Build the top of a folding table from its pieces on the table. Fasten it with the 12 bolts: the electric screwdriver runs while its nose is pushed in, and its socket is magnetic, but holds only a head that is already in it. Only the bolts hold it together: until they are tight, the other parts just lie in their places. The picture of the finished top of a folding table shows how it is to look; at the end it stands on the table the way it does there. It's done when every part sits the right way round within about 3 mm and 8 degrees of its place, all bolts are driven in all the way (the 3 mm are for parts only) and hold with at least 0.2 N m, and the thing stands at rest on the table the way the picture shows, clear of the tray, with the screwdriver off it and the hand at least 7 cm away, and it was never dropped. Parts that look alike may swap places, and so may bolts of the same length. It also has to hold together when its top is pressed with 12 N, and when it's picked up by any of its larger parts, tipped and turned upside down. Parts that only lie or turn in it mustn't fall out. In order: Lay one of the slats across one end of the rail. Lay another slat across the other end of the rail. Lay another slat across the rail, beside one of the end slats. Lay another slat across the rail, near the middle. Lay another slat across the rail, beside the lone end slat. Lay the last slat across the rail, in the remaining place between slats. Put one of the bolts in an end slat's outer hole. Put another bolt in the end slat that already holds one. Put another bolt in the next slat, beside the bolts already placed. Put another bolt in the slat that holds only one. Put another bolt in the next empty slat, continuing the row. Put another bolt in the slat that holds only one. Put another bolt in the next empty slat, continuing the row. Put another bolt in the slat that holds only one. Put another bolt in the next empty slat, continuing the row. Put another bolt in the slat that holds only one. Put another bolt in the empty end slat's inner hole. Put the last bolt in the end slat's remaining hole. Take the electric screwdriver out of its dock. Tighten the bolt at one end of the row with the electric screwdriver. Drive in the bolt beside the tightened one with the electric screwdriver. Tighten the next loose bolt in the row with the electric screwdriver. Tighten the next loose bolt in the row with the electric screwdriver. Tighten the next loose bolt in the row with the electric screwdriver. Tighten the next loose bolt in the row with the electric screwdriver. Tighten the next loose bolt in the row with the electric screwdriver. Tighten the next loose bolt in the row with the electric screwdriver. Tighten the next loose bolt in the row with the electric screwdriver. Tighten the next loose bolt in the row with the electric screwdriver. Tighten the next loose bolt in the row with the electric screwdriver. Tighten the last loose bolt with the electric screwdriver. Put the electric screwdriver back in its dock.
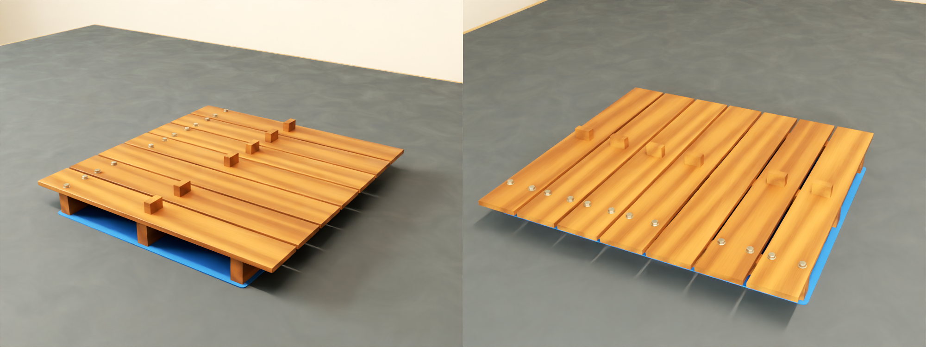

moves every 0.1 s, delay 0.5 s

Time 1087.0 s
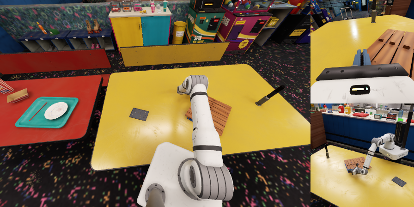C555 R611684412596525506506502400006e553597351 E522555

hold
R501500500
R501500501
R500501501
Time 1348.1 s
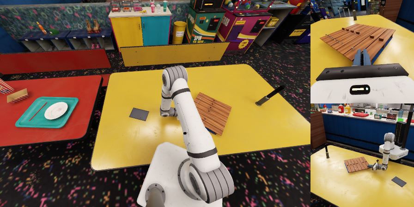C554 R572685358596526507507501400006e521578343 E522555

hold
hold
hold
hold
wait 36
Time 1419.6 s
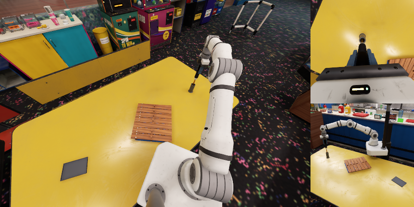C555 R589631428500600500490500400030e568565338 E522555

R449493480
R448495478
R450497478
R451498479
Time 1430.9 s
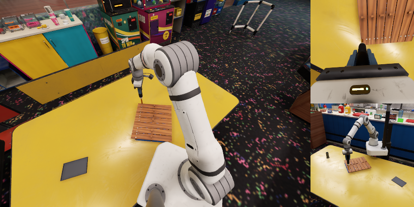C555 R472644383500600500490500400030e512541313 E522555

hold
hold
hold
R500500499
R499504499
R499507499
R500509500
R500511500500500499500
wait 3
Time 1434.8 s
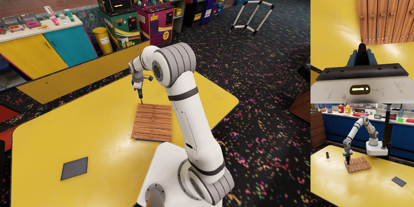C554 R471648383500600500490500400029e511543315 E522555

hold
hold
R501506500
hold
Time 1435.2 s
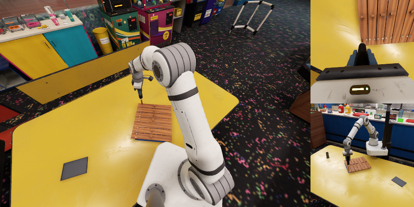C554 R471648383500600500490500400029e511543315 E522555

R501506500500500500500
R501507500
hold
hold
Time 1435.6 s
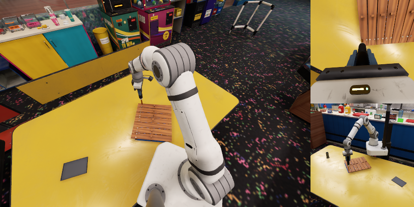C554 R471648383501600500490500400029e511543315 E522555

R500506500
hold
hold
hold
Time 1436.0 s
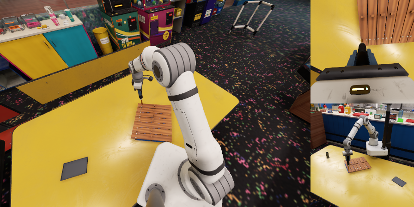C554 R471648383500600500490500400029e511543315 E522555

hold
hold
hold
hold
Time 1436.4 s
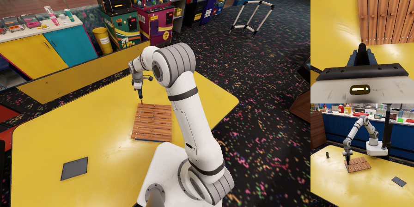C554 R471648383500600500491500400029e511543315 E522555

hold
hold
hold
hold
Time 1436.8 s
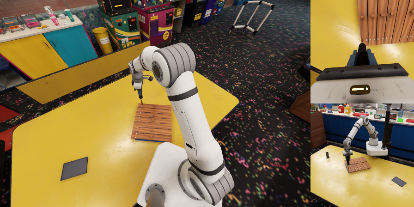C554 R471648383500600500490500400029e511543315 E522555

hold
hold
hold
hold
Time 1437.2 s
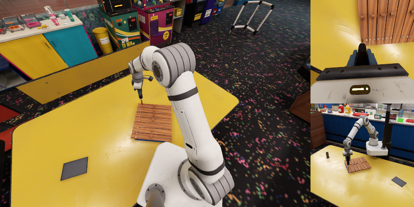C554 R471648383500600500490500400029e511543315 E522555

hold
hold
hold
hold
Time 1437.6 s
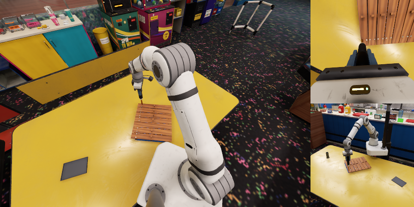C554 R471648383500600500490500400029e511543315 E522555

hold
hold
hold
hold
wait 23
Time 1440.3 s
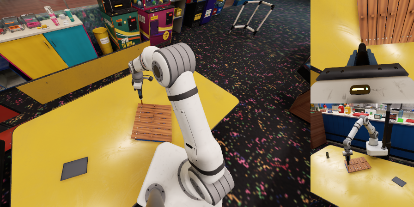C554 R471648383500600500490500400029e511543315 E522555

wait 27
R501504500
R501500500
R501495499
R501492498
R501490496
R500488492
R499492487
R498498486
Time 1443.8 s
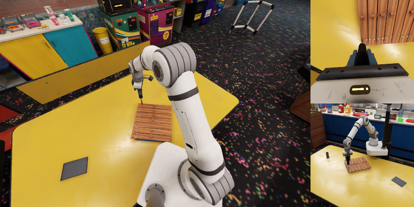C555 R472647382500600500490500400029e511542314 E522555

R499501488
R499502492
R499503496
hold
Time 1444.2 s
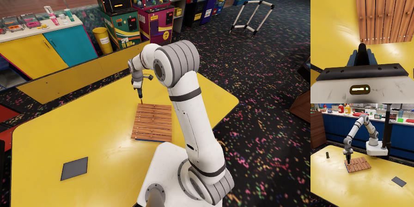C555 R471644379500600500490500400029e512539311 E522555

R500500500
hold
hold
hold
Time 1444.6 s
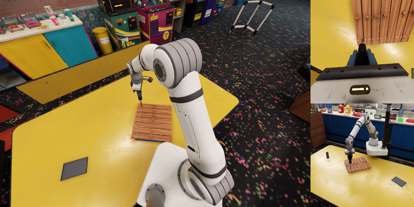C555 R471645376501600500490500400029e512538310 E522555

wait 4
R500501500
R501504500
R501507500
R501509500
R500507500500500500500
hold
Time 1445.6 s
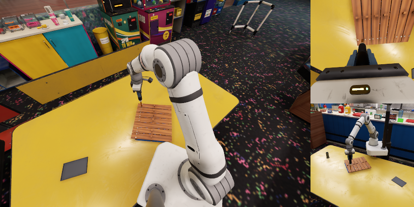C555 R471645376501600500490500400029e511538310 E522555

R500504500
R500505500
hold
R500505500
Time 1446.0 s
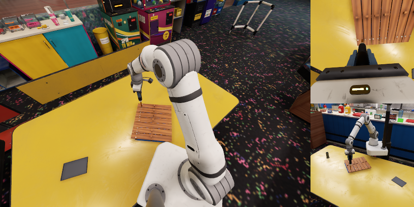C554 R471647376500600500490500400029e511539311 E522555

R500505500
hold
R500506500
hold
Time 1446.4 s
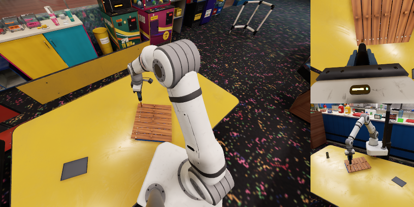C554 R471647376500600500490500400029e511539311 E522555

hold
hold
hold
hold
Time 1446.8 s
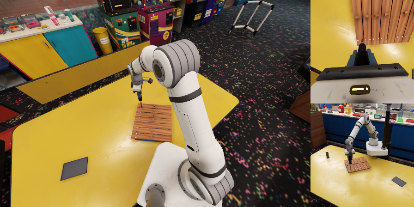C554 R471647376500600500490500400029e511539311 E522555

hold
hold
R500506500
hold
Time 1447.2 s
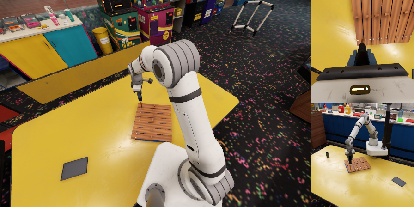C554 R471647376500600500490500400029e511539311 E522555

hold
hold
hold
hold
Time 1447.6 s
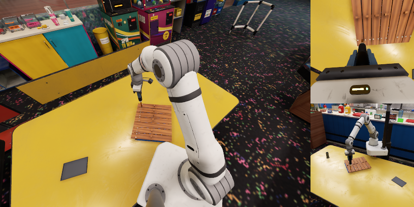C554 R471647376500600500490500400029e511539311 E522555

hold
hold
R500506499
hold
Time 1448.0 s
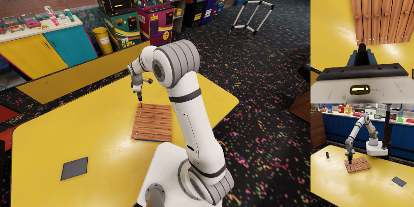C554 R471648376500600500490500400029e511539311 E522555

hold
hold
R500506500
hold
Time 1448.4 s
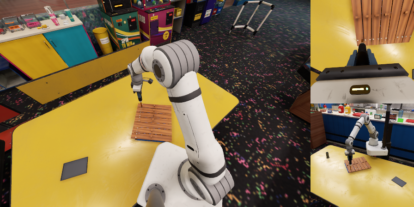C554 R471648376500600500490500400029e511539311 E522555

hold
hold
hold
hold
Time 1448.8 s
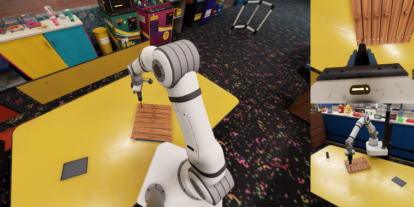C554 R471648376500600500490500400029e511539311 E522555

R500506500
hold
hold
hold
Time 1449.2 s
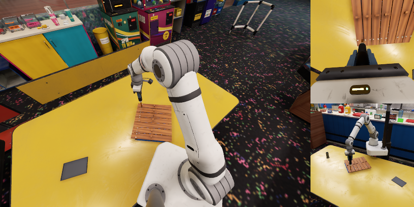C554 R471648376500600500490500400029e511539311 E522555

hold
R500506500
hold
hold
